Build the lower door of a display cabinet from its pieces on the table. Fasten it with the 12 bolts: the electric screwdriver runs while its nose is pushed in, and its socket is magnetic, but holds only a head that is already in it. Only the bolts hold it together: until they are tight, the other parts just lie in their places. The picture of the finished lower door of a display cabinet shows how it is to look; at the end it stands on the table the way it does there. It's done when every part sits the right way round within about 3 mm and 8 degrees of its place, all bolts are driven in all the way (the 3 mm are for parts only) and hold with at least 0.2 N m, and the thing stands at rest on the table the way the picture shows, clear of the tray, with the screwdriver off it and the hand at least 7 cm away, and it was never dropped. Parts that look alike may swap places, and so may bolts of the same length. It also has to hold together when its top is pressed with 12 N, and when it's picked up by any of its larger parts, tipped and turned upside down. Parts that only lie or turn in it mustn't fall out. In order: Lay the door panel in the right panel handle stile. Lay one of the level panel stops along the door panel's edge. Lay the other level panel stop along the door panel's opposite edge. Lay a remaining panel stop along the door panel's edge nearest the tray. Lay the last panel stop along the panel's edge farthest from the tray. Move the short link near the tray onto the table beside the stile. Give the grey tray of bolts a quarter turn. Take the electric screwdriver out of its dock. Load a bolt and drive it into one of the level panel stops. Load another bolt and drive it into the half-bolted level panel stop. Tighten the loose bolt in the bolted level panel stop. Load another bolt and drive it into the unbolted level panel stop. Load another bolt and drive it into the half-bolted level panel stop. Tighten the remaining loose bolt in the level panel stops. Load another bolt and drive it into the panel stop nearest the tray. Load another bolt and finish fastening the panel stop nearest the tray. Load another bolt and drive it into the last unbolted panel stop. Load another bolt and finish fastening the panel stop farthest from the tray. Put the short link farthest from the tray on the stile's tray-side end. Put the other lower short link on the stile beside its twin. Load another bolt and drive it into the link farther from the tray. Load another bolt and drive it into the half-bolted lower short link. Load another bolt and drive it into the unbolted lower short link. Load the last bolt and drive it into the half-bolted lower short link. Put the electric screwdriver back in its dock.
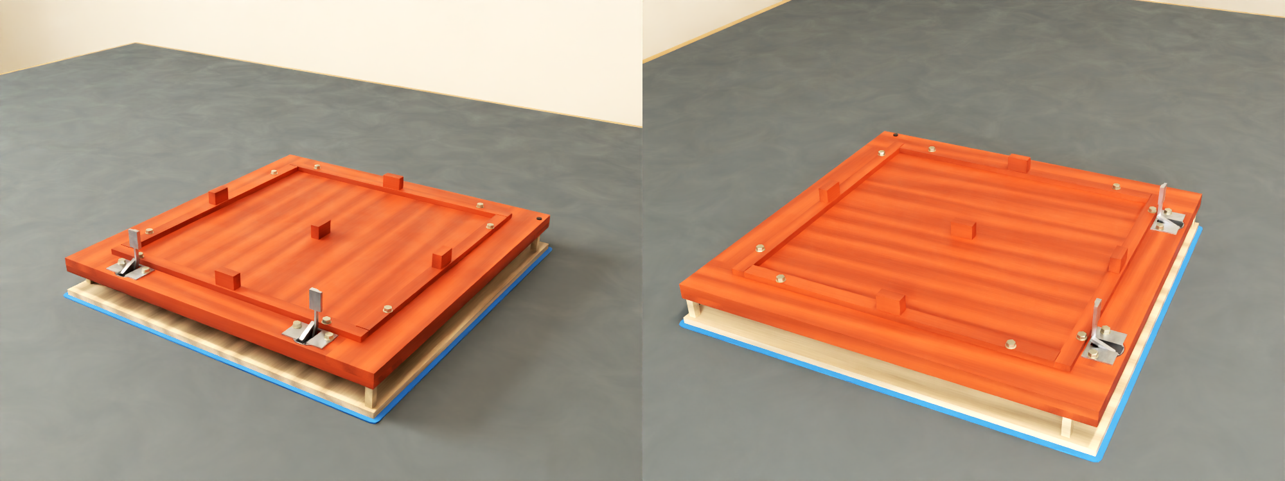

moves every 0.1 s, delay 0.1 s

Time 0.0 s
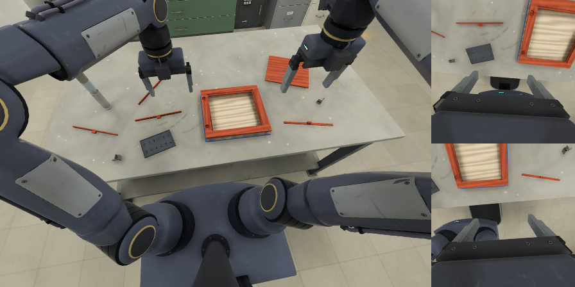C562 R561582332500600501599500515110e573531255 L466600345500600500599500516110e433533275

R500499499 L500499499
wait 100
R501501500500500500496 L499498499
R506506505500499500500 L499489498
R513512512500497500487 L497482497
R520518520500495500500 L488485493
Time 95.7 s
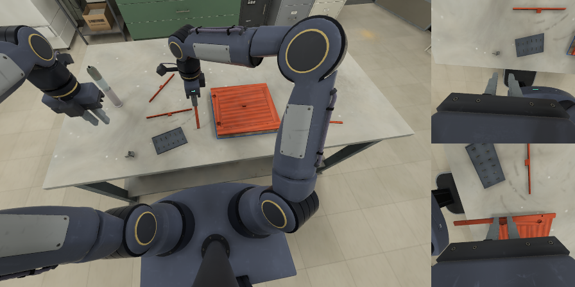C562 R480626358499600501485499599017e542545314 L413606320500600501599500516023e419532243

hold
R501499499
hold
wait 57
R504501503500503500500
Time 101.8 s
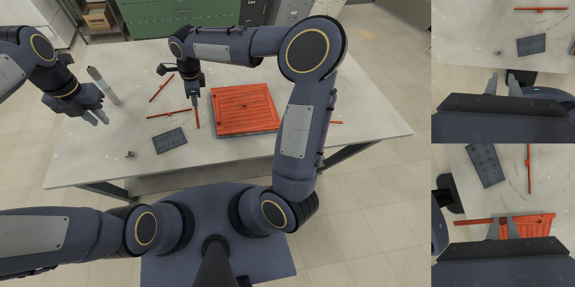C562 R480626358499600501485499599017e542545314 L413606320500600501599500516023e419532243

R511503510500509500500
R519505518500516500500
R526507525500521500500
R529508530500524500500
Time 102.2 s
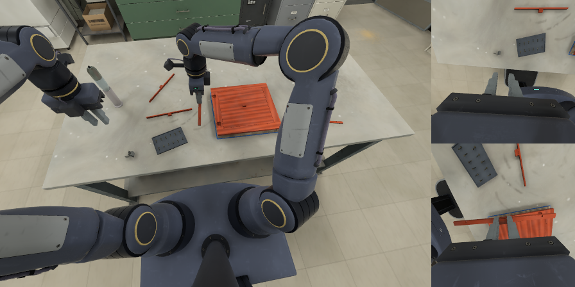C562 R489629368500600501511499599017e544546316 L413606320500600501599500516023e419532243

R531509533500526500500
R531509532500526500500
R531509532501527501500
R531509532501527500500
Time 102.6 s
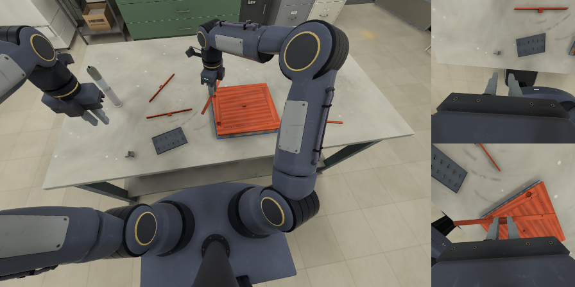C562 R503633382499600501549500587017e546550320 L413606320500600501599500516023e419532243

R531509532500527500500
R531509532500527500500
R532509533500527500500
R532509533501526500500
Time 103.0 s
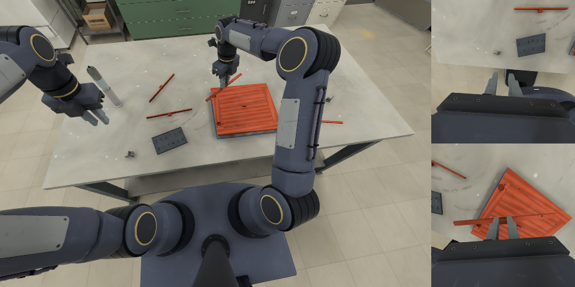C562 R515637395500600500577500564017e547557326 L413606320500600501599500516023e419532243

R531510532501526500500
R531510531500526500500
R530511531500526500500
R526513527500523500500
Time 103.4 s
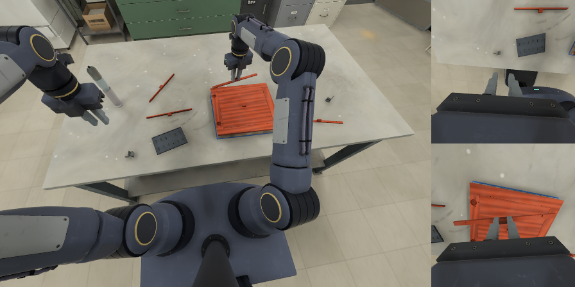C563 R528641409500600500596500529017e547568334 L413606320500600501599500516023e419532243

R518517519501516500500
R510522510501509500500
R504527504500504500500
R502526501
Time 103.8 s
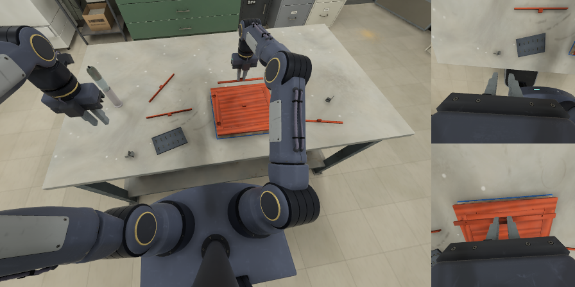C563 R534653415500600500599500513017e548577339 L413606320500600501599500516023e419532242

R500522500
R500514499501500500500
hold
hold
